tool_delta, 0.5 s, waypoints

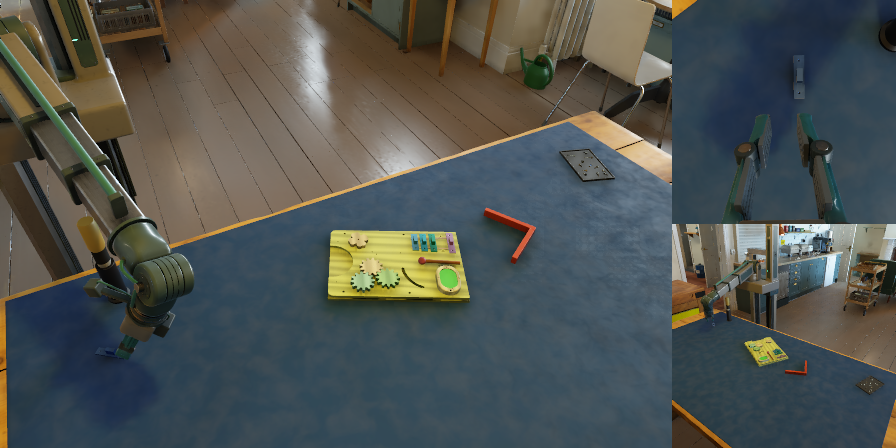R -386 786 535, -51 86 7, 15 0 99, 25. Base. Camera 872, 0 67 74, 100 0 0

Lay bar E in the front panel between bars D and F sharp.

R520486512476462562500 B500500500
